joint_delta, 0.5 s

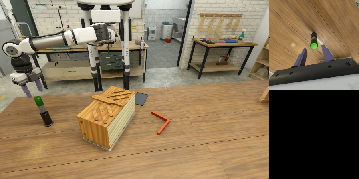R joints -1 104 100 82 -105 -82 41, 689 -378 989, 0 0 -100, -86 50 0, 50. Torso joints 685. Base. Camera 1335 30 1380, -83 14 -54, 15 99 2

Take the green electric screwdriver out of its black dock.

R505489519501507520498497 T498
